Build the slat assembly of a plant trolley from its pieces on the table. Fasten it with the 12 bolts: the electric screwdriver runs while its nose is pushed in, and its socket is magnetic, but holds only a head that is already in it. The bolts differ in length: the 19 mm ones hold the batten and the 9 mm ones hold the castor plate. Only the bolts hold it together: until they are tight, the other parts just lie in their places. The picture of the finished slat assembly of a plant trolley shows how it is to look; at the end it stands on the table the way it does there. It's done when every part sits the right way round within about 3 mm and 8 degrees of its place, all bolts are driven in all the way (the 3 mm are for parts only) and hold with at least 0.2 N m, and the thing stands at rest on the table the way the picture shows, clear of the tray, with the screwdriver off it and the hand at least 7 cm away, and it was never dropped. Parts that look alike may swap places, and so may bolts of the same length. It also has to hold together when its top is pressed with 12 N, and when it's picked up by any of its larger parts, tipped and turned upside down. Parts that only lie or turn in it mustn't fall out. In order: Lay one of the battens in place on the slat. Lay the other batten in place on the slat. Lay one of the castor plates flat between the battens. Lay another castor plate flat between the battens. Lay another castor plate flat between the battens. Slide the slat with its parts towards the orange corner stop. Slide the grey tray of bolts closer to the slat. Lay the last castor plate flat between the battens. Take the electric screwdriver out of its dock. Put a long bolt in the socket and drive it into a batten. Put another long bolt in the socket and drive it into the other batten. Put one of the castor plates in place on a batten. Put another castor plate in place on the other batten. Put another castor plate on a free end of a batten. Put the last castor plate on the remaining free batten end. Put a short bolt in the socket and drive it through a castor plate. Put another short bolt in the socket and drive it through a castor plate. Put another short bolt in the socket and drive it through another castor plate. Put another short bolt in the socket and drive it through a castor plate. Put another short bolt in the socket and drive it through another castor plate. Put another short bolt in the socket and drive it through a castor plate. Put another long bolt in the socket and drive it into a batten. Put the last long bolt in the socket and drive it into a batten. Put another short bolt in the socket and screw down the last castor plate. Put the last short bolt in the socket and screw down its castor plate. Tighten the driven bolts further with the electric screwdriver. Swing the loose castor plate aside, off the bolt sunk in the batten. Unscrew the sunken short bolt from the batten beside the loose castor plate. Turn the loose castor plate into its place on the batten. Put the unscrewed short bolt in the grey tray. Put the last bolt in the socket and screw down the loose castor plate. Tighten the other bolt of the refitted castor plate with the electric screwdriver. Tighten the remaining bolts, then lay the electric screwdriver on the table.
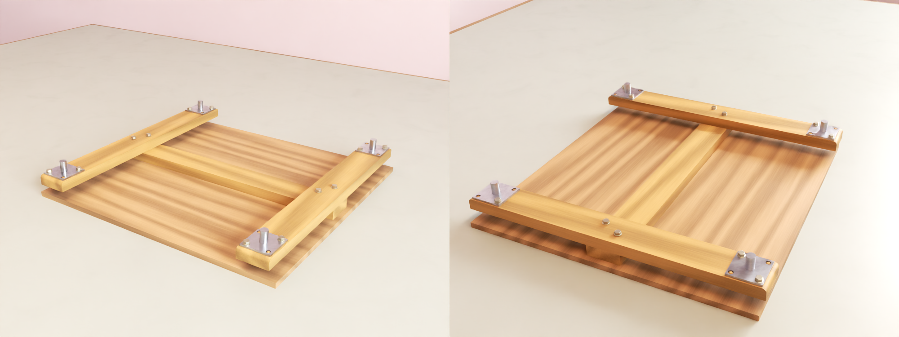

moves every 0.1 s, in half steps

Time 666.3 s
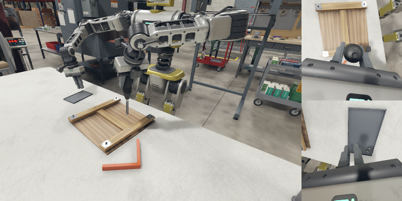C530 R397608473517598495403518517012e397527541 L480566393477588541587501549035e563508382

R462530554502444532500 L536522480493520496500
R467532546503452525500 L523528486495514497500
R477534530503466518500 L514532492498508496500
R487532518503482511500 L504528498
R493526507502492504500 L500520500
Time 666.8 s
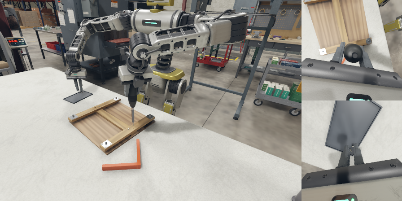C530 R391617482500600500401500485012e398526545 L485574390483590540591499540035e564510382

R498518503 L501514498
R500510500 L501506498
L500502500
hold
hold
hold
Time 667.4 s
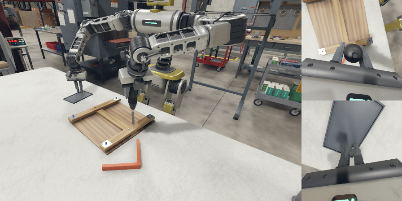C530 R391618482501600500401501484012e398527544 L485575390483590540591500541035e564511382

hold
hold
hold
hold
hold
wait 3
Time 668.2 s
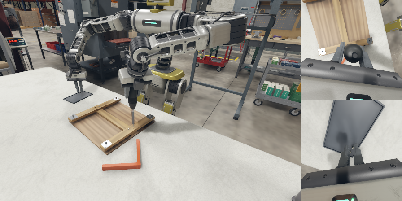C530 R391618482501600500401501484012e398527544 L485575390483590540591500541035e563511382

hold
hold
hold
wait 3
R500506500 L500500500
R497512501 L500504500
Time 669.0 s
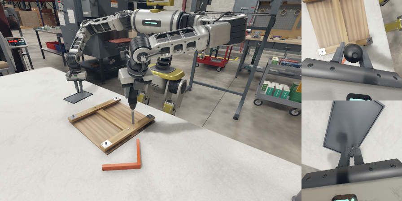C530 R391619482500600500401500484012e398527544 L485575390483590540591500541035e563511382

R499514502 L500506500
R500512500 L500506500
R500508500499502502500 L499504502
R500506500 L498500503
R500504500500500500500 L499498502
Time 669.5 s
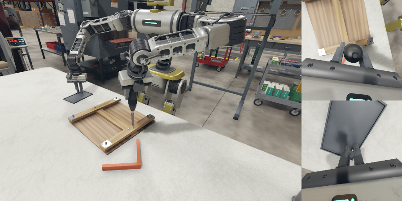C530 R390622482500600500401500485012e398528543 L484577390483590540591500541035e563512382

L500498496
hold
L503498502
L500498504499500502500
L496498500
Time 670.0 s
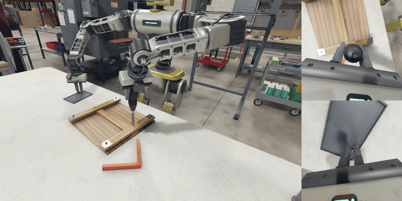C530 R390622482500600500401500485012e398529543 L485577390482590539591500541035e564512382

L498498496
L505498496
hold
L500498500
L497500501
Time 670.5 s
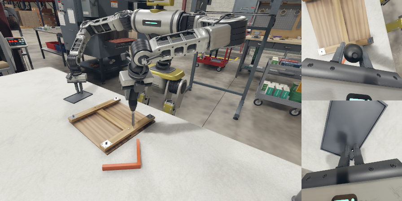C530 R390622482500600500401500485012e398529543 L485577390482590540591500541035e564512382

R499500502
hold
hold
hold
hold
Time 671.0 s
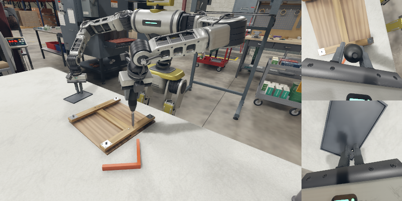C530 R390622482500600500401500485012e398529543 L485578390482590540591500541035e563512382

hold
hold
hold
hold
L500500500
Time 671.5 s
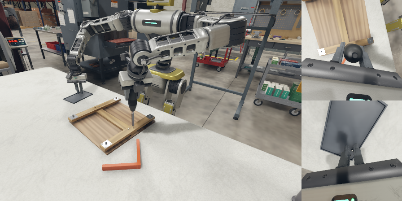C530 R390622482500600500401500485012e398529543 L485578390482590540591500541035e563512382

R502502501 L500502500
L500504500
R500504500500500500495 L500506500
L500508500
L500508500
